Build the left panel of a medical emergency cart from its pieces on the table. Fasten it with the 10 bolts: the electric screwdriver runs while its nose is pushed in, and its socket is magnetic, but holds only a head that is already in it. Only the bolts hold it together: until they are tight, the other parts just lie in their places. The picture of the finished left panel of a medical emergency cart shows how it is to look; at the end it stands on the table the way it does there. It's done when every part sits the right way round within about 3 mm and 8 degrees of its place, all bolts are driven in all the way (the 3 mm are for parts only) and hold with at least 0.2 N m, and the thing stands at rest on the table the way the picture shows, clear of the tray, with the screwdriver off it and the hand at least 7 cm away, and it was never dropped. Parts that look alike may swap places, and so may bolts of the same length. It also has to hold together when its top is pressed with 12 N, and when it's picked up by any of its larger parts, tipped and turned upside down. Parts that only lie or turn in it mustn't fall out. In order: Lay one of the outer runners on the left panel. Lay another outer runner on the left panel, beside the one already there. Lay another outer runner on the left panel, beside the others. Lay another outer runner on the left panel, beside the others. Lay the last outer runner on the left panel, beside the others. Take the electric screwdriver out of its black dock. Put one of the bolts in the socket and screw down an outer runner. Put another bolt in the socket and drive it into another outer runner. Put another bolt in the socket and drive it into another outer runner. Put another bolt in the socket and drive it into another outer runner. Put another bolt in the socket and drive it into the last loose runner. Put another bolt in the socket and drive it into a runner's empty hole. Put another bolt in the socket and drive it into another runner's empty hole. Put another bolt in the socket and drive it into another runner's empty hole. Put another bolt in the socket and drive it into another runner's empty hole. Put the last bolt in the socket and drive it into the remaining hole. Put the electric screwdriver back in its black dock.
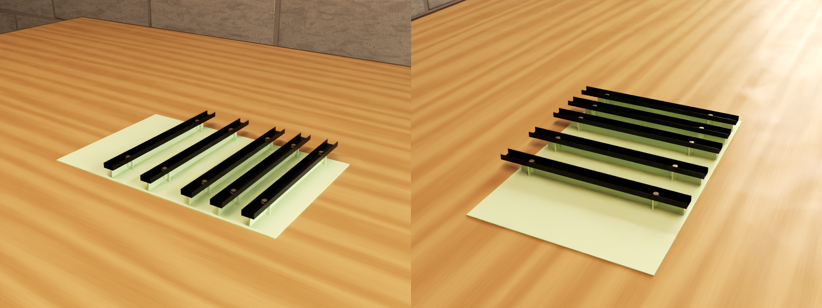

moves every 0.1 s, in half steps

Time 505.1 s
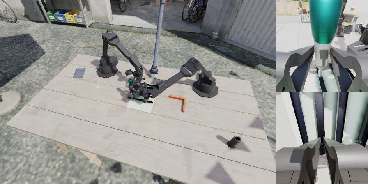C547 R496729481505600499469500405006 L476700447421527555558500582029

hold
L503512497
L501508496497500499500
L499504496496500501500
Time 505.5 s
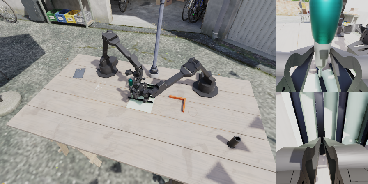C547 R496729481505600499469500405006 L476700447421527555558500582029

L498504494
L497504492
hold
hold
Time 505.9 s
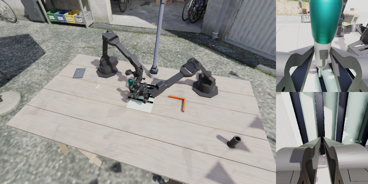C547 R496729481505600499469500405006 L476700447421527556558500582029

hold
L497504492
hold
L497502492
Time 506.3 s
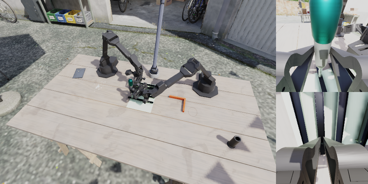C547 R496729481505600499469500405006 L476700447421527556558500582029

hold
L499502492
L500508494496500499500
L502514495497498497500
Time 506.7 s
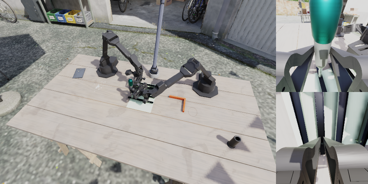C547 R496729481505600499469500405006 L476700447421527556558500582029

hold
hold
L504514494
L505514496
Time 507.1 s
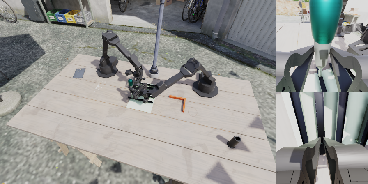C547 R496729481505600499469500405006 L476701447421527555557500582029

hold
hold
hold
hold
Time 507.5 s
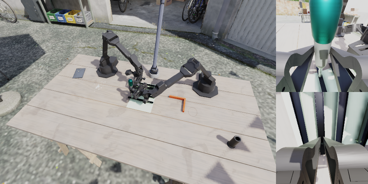C547 R496729481505600499469500405006 L476701447421527555557499582029

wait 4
L504510499
L503498501496500499500
L501488504494500502500
L501478504495498504500
L499472504496496506500
L499466503496494506500
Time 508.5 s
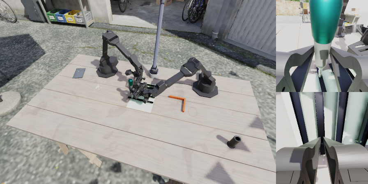C547 R496729481504600499469500405006 L476700447420527554556500583029

L499458503496494508500
L498452505497494510500
L498444505
L495430504496496512500
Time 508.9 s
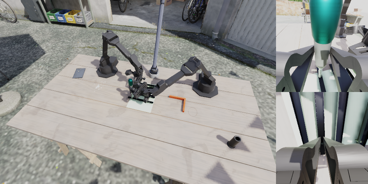C547 R496729481504600499469500405006 L476700447419527551553500585029

L493418505496498514500
L493410505
L495400504
L495388504
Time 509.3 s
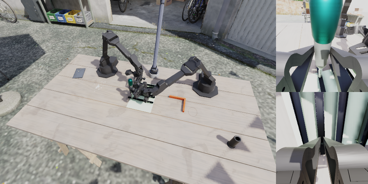C547 R496729481505600499469500405006 L476700447418528551553499585029

L495378504
hold
L496390506
hold
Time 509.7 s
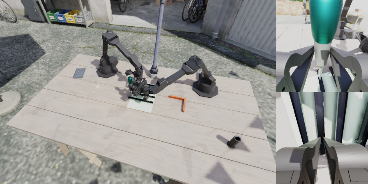C547 R496729481505600499469500405006 L476695447418527551552500585029

hold
hold
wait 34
R503498501499500498500 L497422503
R507486495497500497500 L496424501
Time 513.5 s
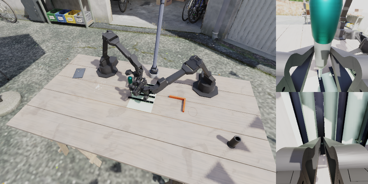C547 R496729481504600499469500405006 L476694447418527551553500585029

R510478492496500495500 L497424497498498513500
R512474492 L496418495
R512472492495500493500 L501410491498496513500
R513466489 L509394484498492511500
R512458487 L520374472498488511500
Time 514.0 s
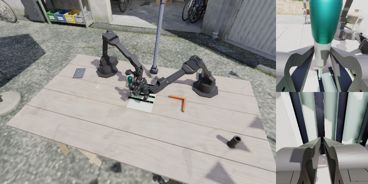C547 R496729481504600499469500405006 L476693447418527550552499586029

R511446483495500491500 L534352457495480510500
R505434479 L547342439495474510500
R488432472495498491500 L560332428495468510500
R466436463495498493505 L571328424496466512500
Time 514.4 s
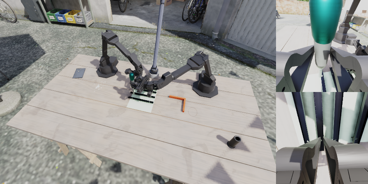C547 R495724480504600499470501405006 L481679439413528540542499591029

R441444446494498496500 L578330426496464512500
R420454435494498496500 L580336432496466512500
R399466427493496498500 L578348443496468514500
R385472426493496498500 L571364454496472514500
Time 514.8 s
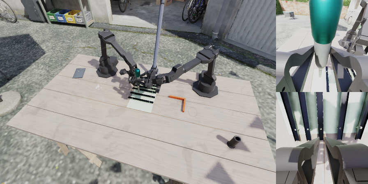C547 R484720472505600498473500404011 L492661428407527523524499597029

R376474429493496498500 L559384469496478514500
R373474434493496498500 L547404482496484512500
R368476442493496498500
R364478450493494498500
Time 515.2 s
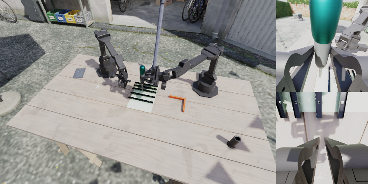C547 R464718462504600497476498403011 L498653423404526514515500599029

R361480459493494498500
R359480466494496500500
R359482477494496500500 L514444504
R358482486492496501500
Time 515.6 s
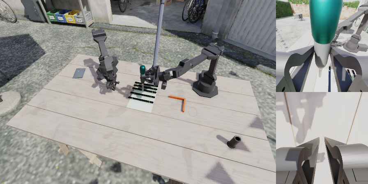C547 R441718457503600497480497402011 L498653423404526514514500599029

R358482499492494501500
R359482509492494503500
R359484519
R361486531494496502500
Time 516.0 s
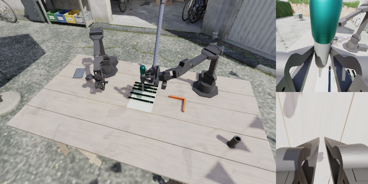C547 R418717458502600495484496401011 L498653423405526514514500599029

R363486543495494504500
R367488555495494504500
R368490559495494504500
R369494560495494504500
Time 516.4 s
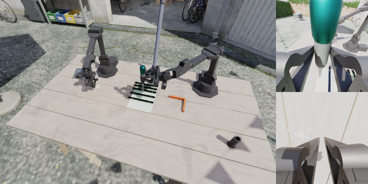C547 R397717466501600495489495401011 L498653423405526514514500599029

R369500560497494503500
R370502560498494505500
R369498560498494505500
R367492563496494508500
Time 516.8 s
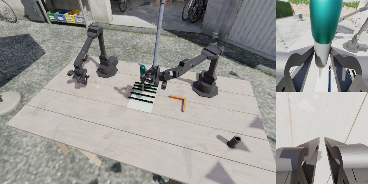C547 R376718476500600495494495400011 L498653423405526514514500599029

R371490572496494508500
R376490581498494507500
R382494592498494507500
R389496600498494507500
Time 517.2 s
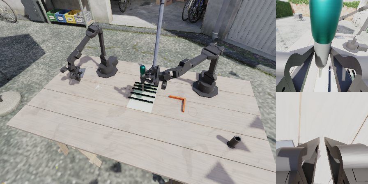C547 R357719489498600495499495400011 L498653423405526514514500599029

R396496610498494507500
R407494617500496506500
R418494624500496506500
R426494627500494506500
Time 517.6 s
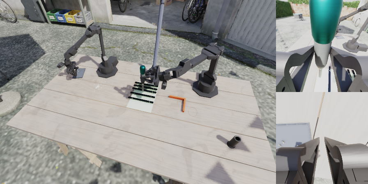C547 R343720508497600496503496400011 L498653423405526514514500599029

R435496630501494508500
R445500629502494506500
R462510621
R478518607503496501500
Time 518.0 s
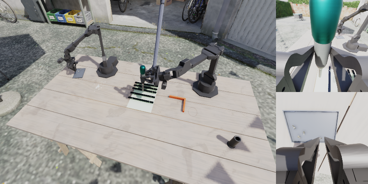C547 R336721529496600497508497400011 L498653423404526514514500599029

R486524583
R495526559501498502500
R499524534
R501518516
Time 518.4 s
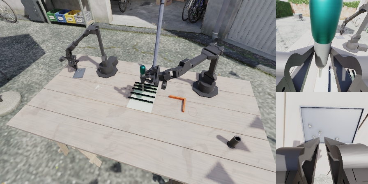C547 R334725540495600498509498400011 L498653423404526514514500599029

hold
hold
hold
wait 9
R498500501
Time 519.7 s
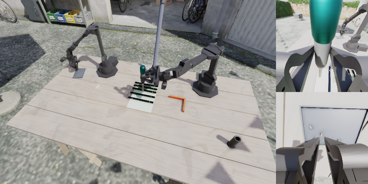C547 R335727541495600498509498400011 L498653423404526514514500599029

R498502501
R498508501
R498516501501502502500
R499524503
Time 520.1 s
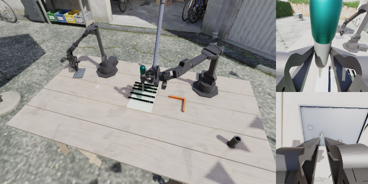C547 R335728541495600498509498400011 L498653423404526514514500599029

R499526503
R499524503
R499520503
R499514503
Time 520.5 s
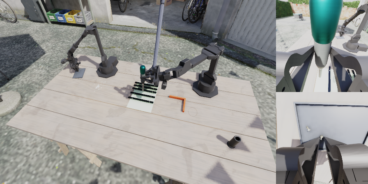C547 R335732541495600498509498400011 L498653423404526514514500599029

R499508503
hold
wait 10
R499502503500500500490
hold
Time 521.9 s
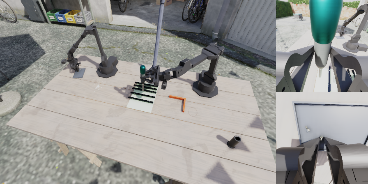C547 R335733541495600498509499400010 L498653423404526514514500599029

hold
hold
hold
hold
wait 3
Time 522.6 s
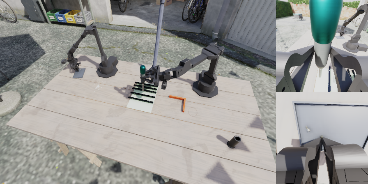C547 R335733541495600498509499400002 L498653423404526514514500599029

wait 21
R496498501501500502500
R489488500499500504500
R482480498501500508500
R482472498
R482462496
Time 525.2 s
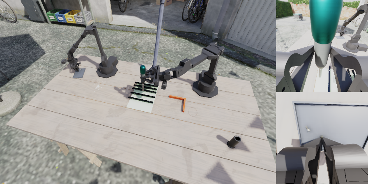C547 R335733541495600498509499400002 L498653423404526514514500599029

R479452488499500509500
R476446472494500508500
R473446448489500510500
R474452420484502510500
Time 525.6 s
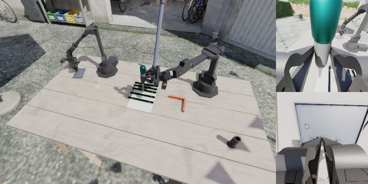C547 R334728538495600496508497400002 L498653423404526514514500599029

R475464390479502507500
R477472366476502504500
R483478353473502503500
R490484349470502500500
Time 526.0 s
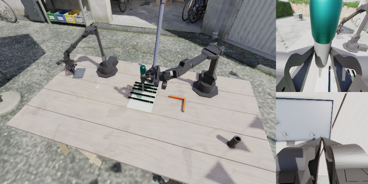C547 R332725520494599485507485401002 L498653423404526514514500599029

R499482350470502500500
R505478350470504498500
R513474349471504495500
R522474350472504493500
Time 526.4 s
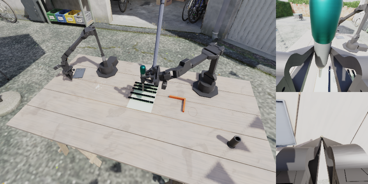C547 R334724497497595470505470405002 L498653423404526514514500599029

R532474353472502493500
R541472357473502490500
R549472360473502488500
R556470362474504486500
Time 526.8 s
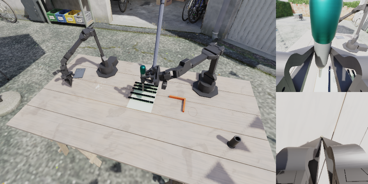C547 R342722476503591458501458409002 L498653423404526514514500599029

R565468363476504485500
R572466365475504483500
R579464369477502483500
R585464373478502480500
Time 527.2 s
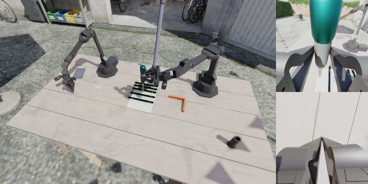C547 R354719456512584448494448415002 L498653423404526514514500599029

R589464378479502477500
R595464384479502477500
R602464391481502475500
R606464397483502474500
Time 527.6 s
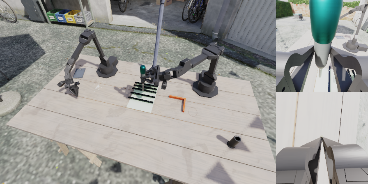C547 R370716439522577440486442420002 L498653423404526514514500599029

R613462404484502474500
R615458409486502473500
R618458414486500471500
R621458422488500470500
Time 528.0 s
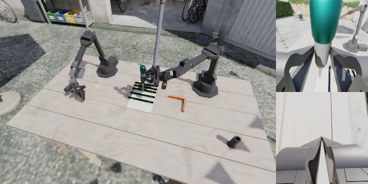C547 R388713426534569436476441423002 L498653423404526514514500599029

R625458427490500470500
R629456432491500469500
R635456438493500467500
R638456446495500466500
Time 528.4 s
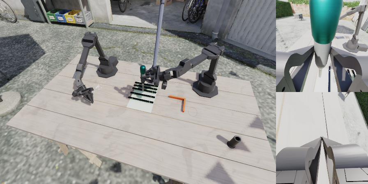C547 R409709416545561435467444424002 L498653423404526514514500599029

R641454455496498465500
R642454463499498466500
R644458471501498466500
R644460475501498466500
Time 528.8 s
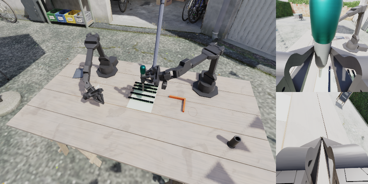C547 R431706411556553436458452423002 L498653423404526514514500599029

R646460481503498465500
R646458487505498465500
R648458493507496466500
R648458499507496466500
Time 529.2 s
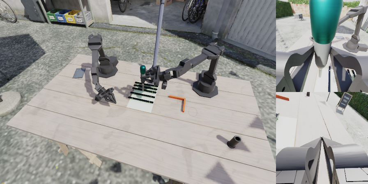C547 R454703410566544440451465420002 L498653423404526514514500599029

R647458508509496465500
R643460516512496466500
R642460525513496466500
R637460529514494468500
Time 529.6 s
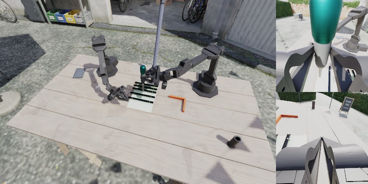C547 R477700413575537445448480417002 L498653423404526514514500599029

R629460531514494468500
R617452531513496470500
R594432527508496474500
R569418523502498480500
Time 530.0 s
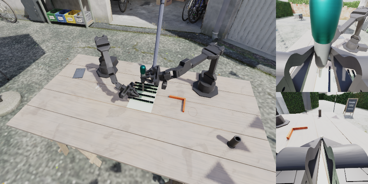C547 R495697419581531450449496414002 L498653423404526514514500599029

R543416513497498486500
R521414505
R511418500
R506428498
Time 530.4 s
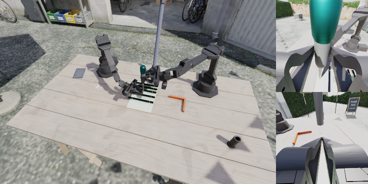C547 R500693421583529452449501414002 L498653423404526514514500599029

hold
R506442498
R506444498491500493500
hold
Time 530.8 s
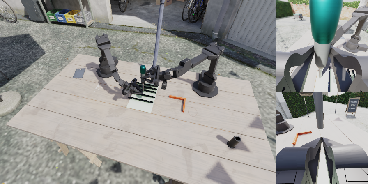C547 R500691421583529452449501414002 L498653423404526514514500599029

hold
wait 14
R506442500
R506430500
R507422502
